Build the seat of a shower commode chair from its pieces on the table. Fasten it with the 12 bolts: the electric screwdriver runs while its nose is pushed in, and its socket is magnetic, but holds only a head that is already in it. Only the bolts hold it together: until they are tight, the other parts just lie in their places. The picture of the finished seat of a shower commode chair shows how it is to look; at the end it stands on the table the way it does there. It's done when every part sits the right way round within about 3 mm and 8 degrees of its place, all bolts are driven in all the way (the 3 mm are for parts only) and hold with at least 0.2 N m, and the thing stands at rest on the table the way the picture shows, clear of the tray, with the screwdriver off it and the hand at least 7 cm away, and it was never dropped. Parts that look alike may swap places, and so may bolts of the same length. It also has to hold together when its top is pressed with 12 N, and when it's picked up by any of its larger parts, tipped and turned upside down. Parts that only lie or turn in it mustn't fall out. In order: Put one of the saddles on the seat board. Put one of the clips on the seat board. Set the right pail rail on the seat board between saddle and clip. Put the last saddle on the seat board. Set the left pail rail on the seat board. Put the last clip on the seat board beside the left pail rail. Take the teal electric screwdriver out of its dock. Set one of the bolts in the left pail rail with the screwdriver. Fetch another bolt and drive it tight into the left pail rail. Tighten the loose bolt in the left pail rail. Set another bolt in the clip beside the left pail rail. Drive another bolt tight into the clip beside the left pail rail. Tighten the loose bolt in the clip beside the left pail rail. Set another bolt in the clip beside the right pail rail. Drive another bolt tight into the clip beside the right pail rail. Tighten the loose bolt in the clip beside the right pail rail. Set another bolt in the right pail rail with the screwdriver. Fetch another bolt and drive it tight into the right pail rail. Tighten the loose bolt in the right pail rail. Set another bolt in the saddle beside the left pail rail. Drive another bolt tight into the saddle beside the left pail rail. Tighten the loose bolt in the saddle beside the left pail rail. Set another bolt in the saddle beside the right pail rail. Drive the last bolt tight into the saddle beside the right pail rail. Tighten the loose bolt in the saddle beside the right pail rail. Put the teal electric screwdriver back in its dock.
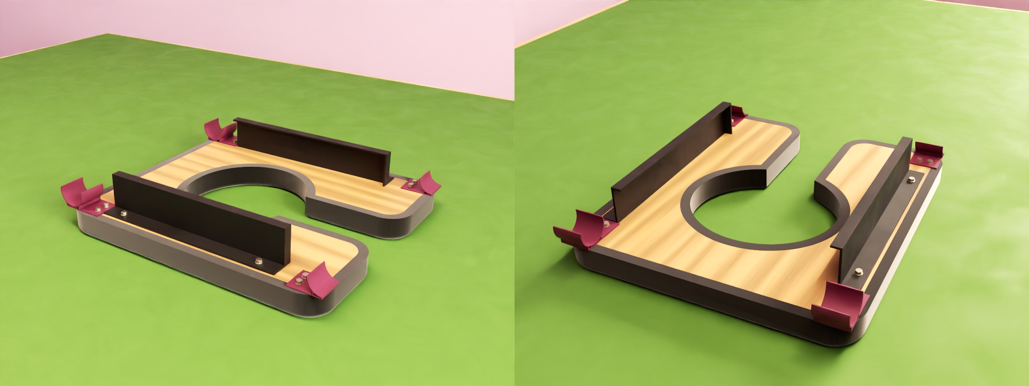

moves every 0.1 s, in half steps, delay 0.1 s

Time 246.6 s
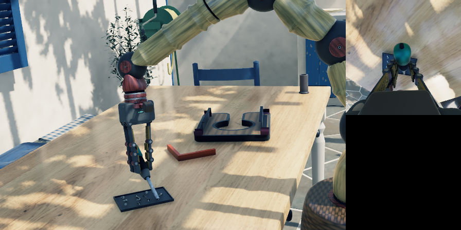C515 R465625587501598481586508550030e555510573

R502488507
R503480514
R509478519
R515480519
R517486514
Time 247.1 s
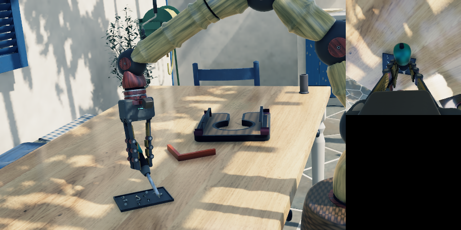C515 R466623590502598480586509549030e556510574

hold
hold
R501494501
hold
hold
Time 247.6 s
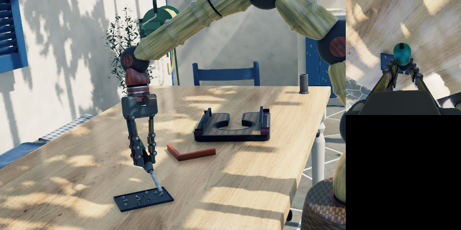C515 R467622591502598480586508549030e557509574

hold
hold
hold
hold
hold
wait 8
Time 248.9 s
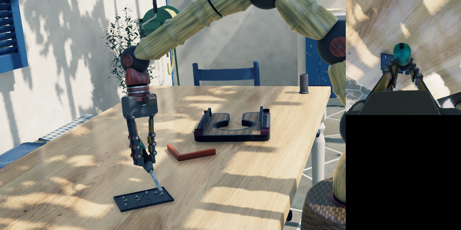C515 R467622591502598480586509549030e557509574

hold
hold
hold
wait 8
R503492503
R506486508504504498500
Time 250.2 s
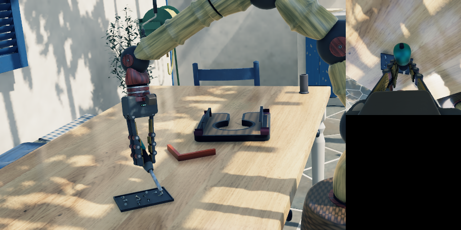C515 R467622591502598480586508549030e557509574

R509476517508508497500
R517462532513512495500
R524452550515516495500
R529446565520518494500
R531446575521520492500
